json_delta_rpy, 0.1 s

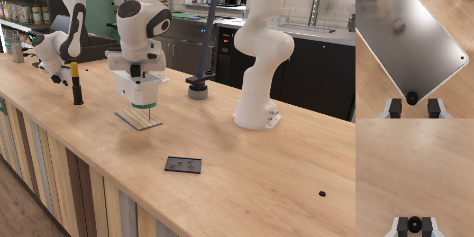R 439 -550 39, -46 -19 -87, -38 93 0, 16. L 455 100 230, -37 -37 -85, -70 71 0, 30. Camera 1115 959 547, -65 -64 -42, -71 70 2

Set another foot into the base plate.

{"right": {"position": {"x": -0.8, "y": 3.6, "z": 21.5}, "grip": 0.01}, "left": {"position": {"x": 2.9, "y": 17.9, "z": 2.1}, "rotation": {"roll": 0.8, "pitch": -0.1, "yaw": -1.0}}}
